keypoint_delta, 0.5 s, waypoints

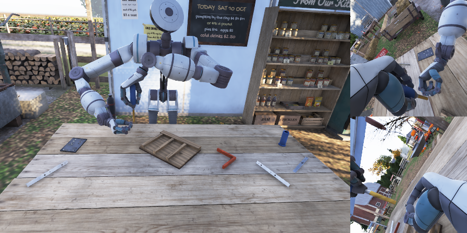R -228 601 1092, 99 -8 -9, -8 12 -99, 0, tips 24 50 133, 28 65 135, 9 55 82. L -221 438 1085, 13 98 -12, 95 -9 30, 22, tips 21 -30 153, 33 -74 154, 8 -71 154. Base. Camera 750, 2 43 90, 100 -5 0

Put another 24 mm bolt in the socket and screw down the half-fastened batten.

R519488500499499499499499499t501502499i500497498m500499500 L500499500485502495514499504t501474492i498515494m500511495 B500500500
